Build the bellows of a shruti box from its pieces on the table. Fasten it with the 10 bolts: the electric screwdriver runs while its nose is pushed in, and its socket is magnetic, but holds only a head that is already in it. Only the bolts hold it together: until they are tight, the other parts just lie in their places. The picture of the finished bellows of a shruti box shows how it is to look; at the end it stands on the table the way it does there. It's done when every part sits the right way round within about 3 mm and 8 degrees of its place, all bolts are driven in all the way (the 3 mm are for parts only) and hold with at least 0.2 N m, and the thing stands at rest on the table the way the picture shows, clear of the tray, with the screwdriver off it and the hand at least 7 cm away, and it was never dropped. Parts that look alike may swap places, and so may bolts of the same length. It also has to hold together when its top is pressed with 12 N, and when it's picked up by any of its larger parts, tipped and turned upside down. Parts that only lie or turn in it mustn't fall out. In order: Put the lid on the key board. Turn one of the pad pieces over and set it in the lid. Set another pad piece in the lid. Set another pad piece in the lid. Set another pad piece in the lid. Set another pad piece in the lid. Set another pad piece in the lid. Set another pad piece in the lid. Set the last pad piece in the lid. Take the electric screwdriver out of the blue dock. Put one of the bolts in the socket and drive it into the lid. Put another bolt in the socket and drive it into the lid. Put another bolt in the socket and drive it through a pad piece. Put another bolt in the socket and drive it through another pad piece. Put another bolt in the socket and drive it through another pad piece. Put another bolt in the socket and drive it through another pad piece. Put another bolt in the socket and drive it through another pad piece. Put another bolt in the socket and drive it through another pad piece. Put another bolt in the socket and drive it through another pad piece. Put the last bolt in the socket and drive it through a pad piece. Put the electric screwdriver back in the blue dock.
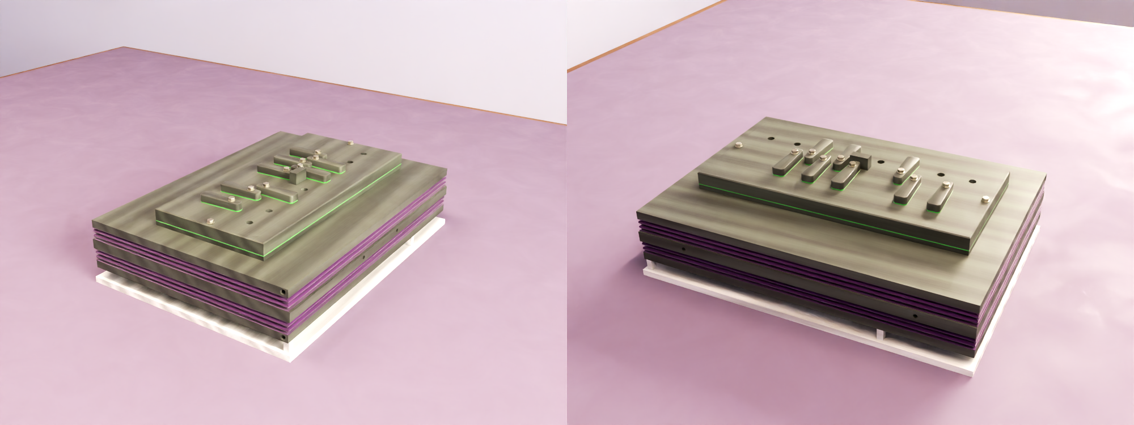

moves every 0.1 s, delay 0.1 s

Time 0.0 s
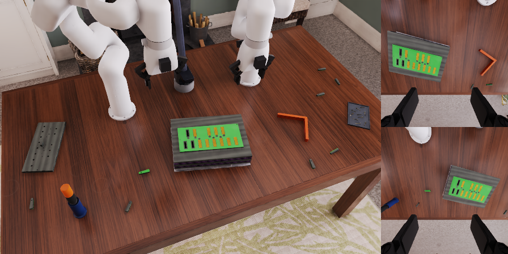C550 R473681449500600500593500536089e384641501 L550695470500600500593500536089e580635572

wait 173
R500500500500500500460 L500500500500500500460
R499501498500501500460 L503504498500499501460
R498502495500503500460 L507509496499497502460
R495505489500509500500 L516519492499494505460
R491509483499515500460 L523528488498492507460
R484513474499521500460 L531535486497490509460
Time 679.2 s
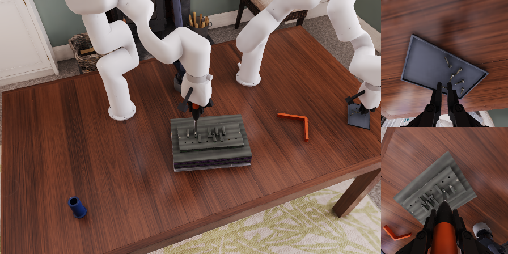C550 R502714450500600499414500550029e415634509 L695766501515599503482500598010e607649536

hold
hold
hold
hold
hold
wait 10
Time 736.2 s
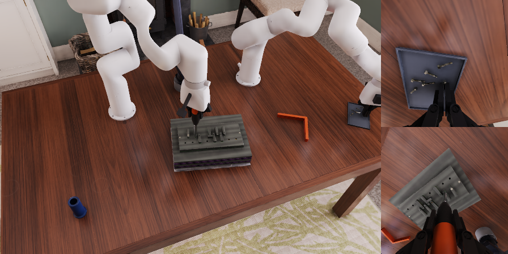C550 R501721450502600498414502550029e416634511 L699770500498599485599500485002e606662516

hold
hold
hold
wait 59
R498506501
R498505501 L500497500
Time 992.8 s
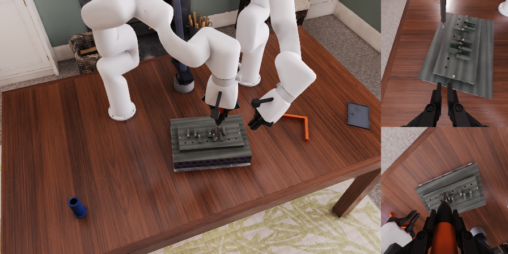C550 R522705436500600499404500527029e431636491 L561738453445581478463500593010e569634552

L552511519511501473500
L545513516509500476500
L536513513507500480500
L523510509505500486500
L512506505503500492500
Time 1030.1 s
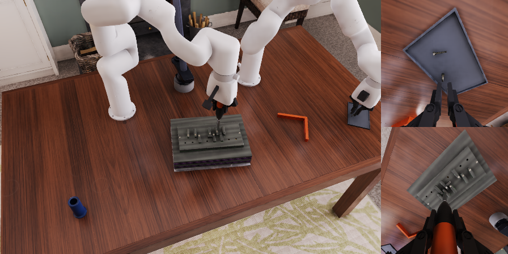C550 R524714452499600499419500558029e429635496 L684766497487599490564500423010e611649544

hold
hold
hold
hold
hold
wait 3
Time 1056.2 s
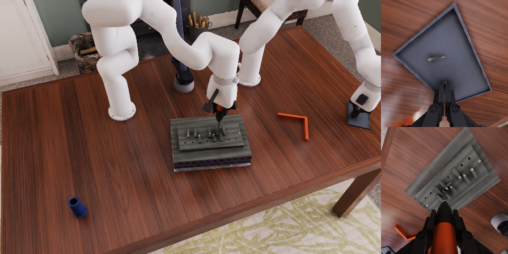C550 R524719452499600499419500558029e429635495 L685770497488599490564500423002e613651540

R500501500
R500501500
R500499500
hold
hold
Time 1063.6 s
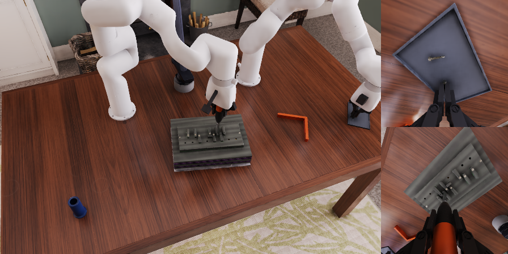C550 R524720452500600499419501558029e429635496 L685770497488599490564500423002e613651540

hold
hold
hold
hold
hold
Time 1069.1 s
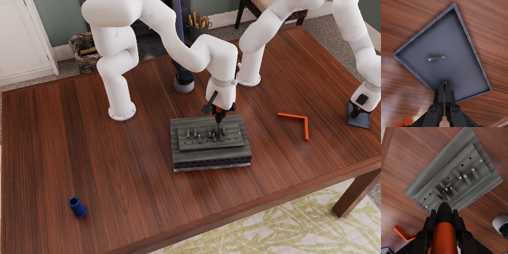C550 R524721452500600499419501558029e429635496 L685770497488599490564500423002e613651540

R498506501
hold
hold
hold
hold
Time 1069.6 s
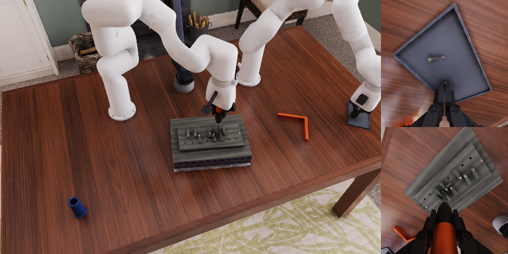C550 R524721452500600499419501558029e429635496 L685770497488599490564500423002e613651540

R498506501
R498507501
hold
hold
hold
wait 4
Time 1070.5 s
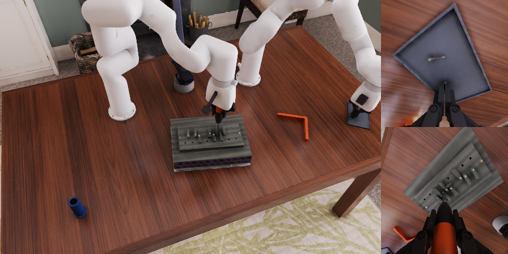C550 R524721452500600499419501558030e429635496 L685770497488599490564500423002e613651540

hold
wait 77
R499505501 L500498500
R500503501 L499495499
R501499500 L496488498499503500500
R501495500 L490483497498507502500
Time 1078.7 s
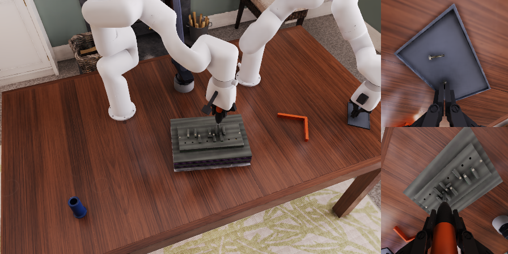C550 R524721452500600499419500558030e429635495 L685769497488599490564500423002e612651540

R501489498500498500500 L481480493497513503500
R500480495500495500500 L472481488495519504500
R499470486500488500500 L462484483493524505500
R497468479500481500500 L458485484491526505500
R496469474500477500500 L457486485490527505500
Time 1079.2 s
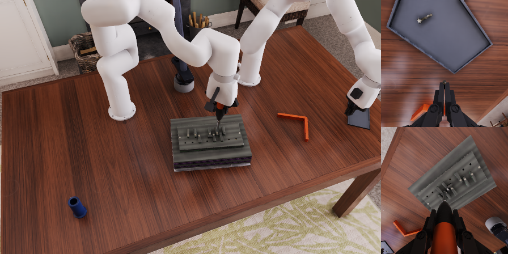C550 R524712449500600499412500548030e429635495 L671760491479597487538495407002e606645543

R497471476500477500500 L457487486489528505500
R498480482500483500500 L457489486489527505500
R498486489500489500500 L454491485487527505500
R500492496500495500500 L455491484487526505500
R500497498 L455491486486525504500
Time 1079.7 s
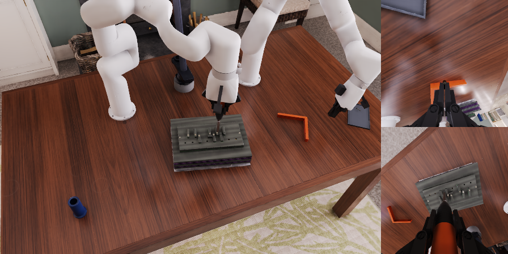C550 R522701440500600499402500519030e430635493 L648754483463591481491476403002e598641547

L455490484485525504500
L458490484484524503500
L457491484484524503500
L456491485482524503500
L456493484482523503500
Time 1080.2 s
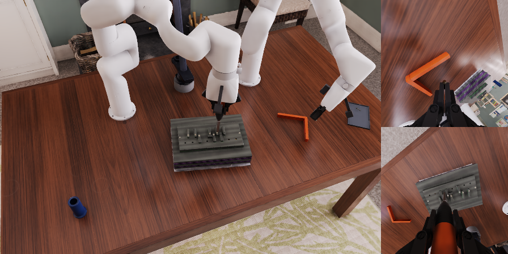C550 R523701439500600499402500519030e430635493 L625748474449583476453450427002e592638548

L456495484481522503500
L455494482480522502500
L456495484480521502500
L455494484479521501500
L455494486479520501500
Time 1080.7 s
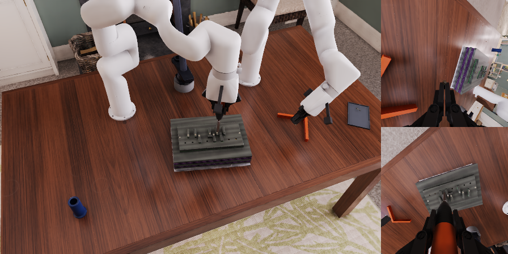C550 R523701439500600499402500519030e430635493 L602745465436572472434430472002e587637548

L455492486478519501500
L453493486477519502500
L456494485476517501500
L457495485476516501500
L456495485475516501500
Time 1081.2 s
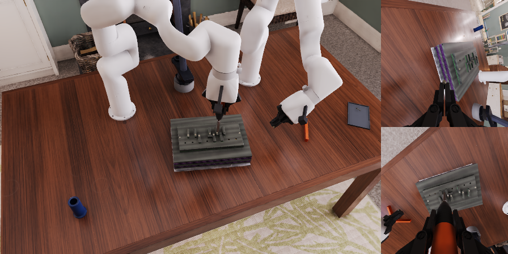C550 R523701439500600499402500519030e430635493 L579742457426559469434429524002e584636547

L457496486475515501500
L456496485474515500500e506503493
L456495483474514500500
L456494483473512500500
L456494483473512500500
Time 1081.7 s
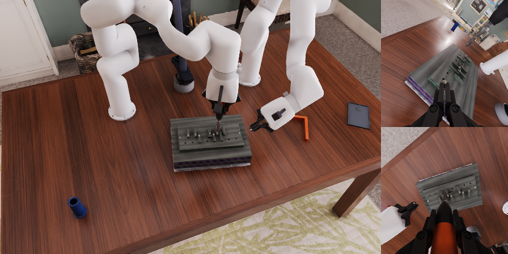C550 R523701439500600499402500519030e430635493 L556740449417544467447451569002e586638543

L456497485473511499500
L456499485473510499500
L458501487475508500500
L462501488479506500500
L473501490487503500500
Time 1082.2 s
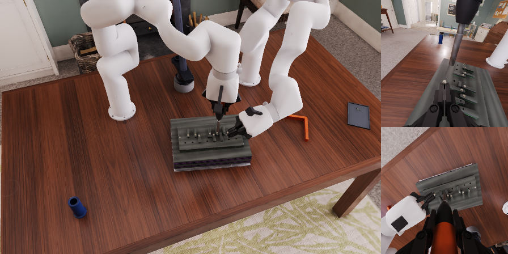C550 R523701439500600499402500519030e430635493 L534739441411529466461490592002e591642534

L478500492492502499500
L489501494
L492501497499500500500
hold
hold
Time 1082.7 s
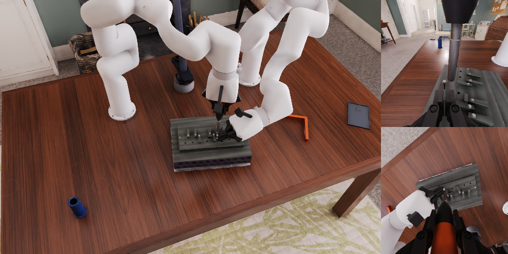C550 R523701439500600499402500519030e430635493 L526739438410526465463500593002e592645529

L500499500
hold
L500500500
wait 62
R500501498
R499502496
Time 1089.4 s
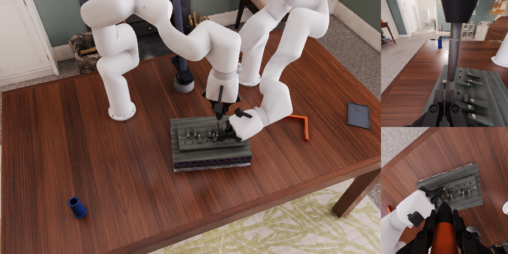C550 R523701439500600499402500519030e430635493 L525739438410526465463500593002e593645529

R499502494
R499501494
R500502495
R499503497
R500504499
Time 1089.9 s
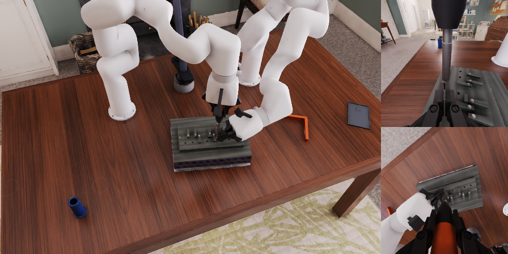C550 R522702437500600499402500519030e431635492 L525739438410526465463500593002e592645529

R500502500
R500502500
hold
R500501500
R500501500 L500499500
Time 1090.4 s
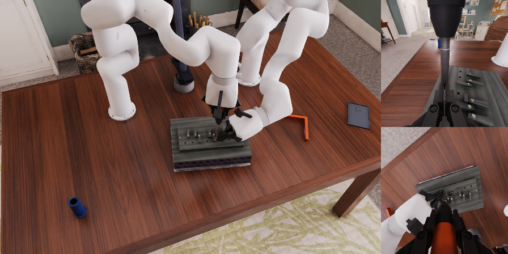C550 R522704436500600499402500519030e431636492 L525739438410526465463500593002e592645529

R500499500
hold
hold
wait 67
L500500500500500500514
L500500500500500500510
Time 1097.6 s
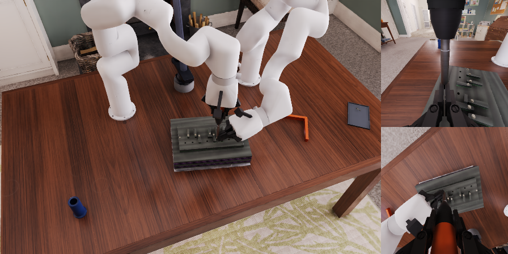C550 R522704436500600499402500519030e431636492 L525739438410526465463500593002e592645529

hold
hold
hold
L501500501
L504500501
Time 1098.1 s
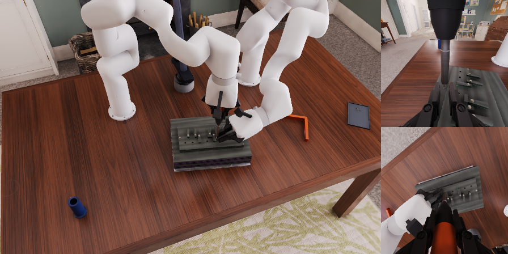C550 R522704436500600499402500519030e431636492 L525739438410526465463500593016e592645529

L510500503502499500500
L518500506505498501494
R502501504 L524499510511496501500
R505504511 L528499512518494502500
R509509523 L530498514523492502500
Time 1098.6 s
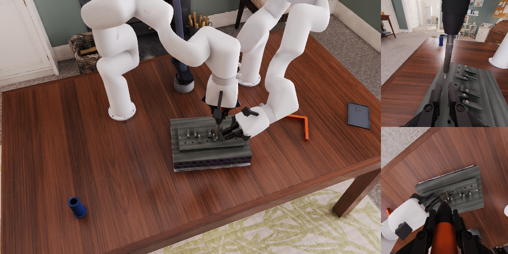C550 R522704437500600499402500519030e431636492 L532739440411528464461492592014e591643532

R512514532 L534499515526491503500
R511517531 L532498514526490503500
R508517523 L533500515527488503500
R504514512 L532500514527488502500
R502509506 L534502512527487502500
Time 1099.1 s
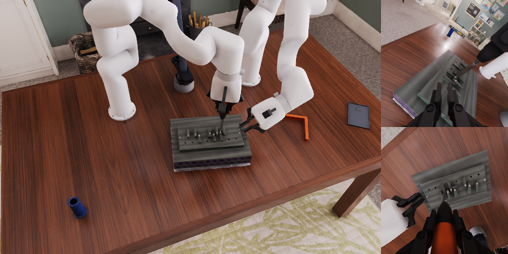C550 R527712450500600499402500519030e431635494 L548738448416540464447452570010e584637542

R500504501 L535502510526486503500
L533502511526485503500
L533503512525485502500
L532503513524484502500
L532505513525483503500
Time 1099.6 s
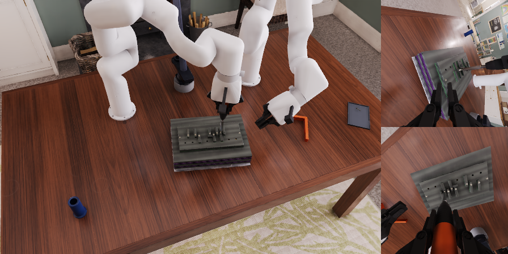C550 R528714451500600499402500519030e431635494 L567739455423554465438425521010e579635547

L532505512525482503500
L532505511523482502500
L534505511523481502500
L533504512522481502500
L534504513522480502500
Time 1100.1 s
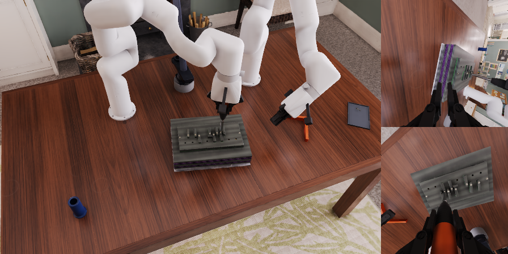C550 R528714451500600499402500519030e431635494 L582742461431564466443423473010e578635550

L532504513521480501500
L533505513521479501500
L534506513521478501500
L533506511520478502500
L534505512519477502500
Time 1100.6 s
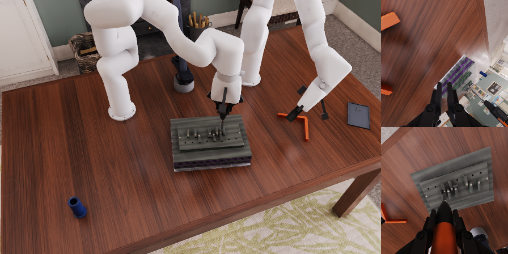C550 R528714451500600499402500519030e431635494 L601744469442575468468443424010e579635551

L534504513518476501500
L532503513517477500500
L533503514517476501500
L533504514517475501500
L533505513516475500500
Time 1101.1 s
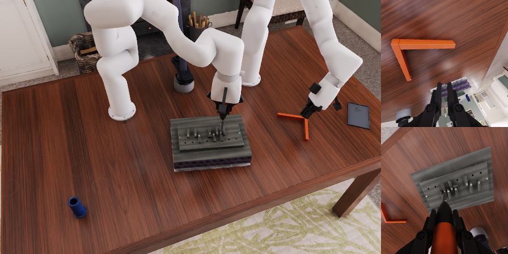C550 R528714451500600499402500519030e431635494 L619747476453583471507471405010e581635552

L533505512515474500500
L533505514514474500500
L533505514514474500500
L535503513513473499500
L533505513512473500500
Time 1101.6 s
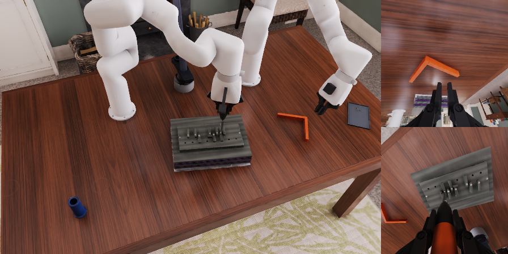C550 R528714451500600499402500519030e431635494 L636749483465590475551495414010e585636552

L533506512511472499500
L533507512511472499500
L532508511510472499500
L533508513510471499500e513504500
L533507513509471498500
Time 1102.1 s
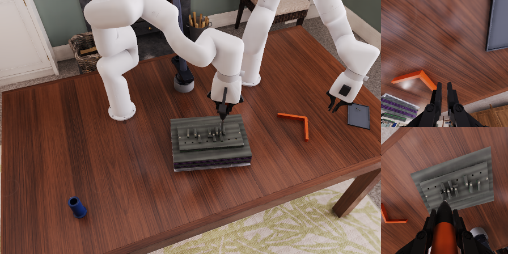C550 R528714451500600499402500519030e431635494 L652752489476595478584508446010e590637551

L533506514508472498500
L533506513507472498500
L533506513506471498500
L533505512505470497500
L531506512504470497500
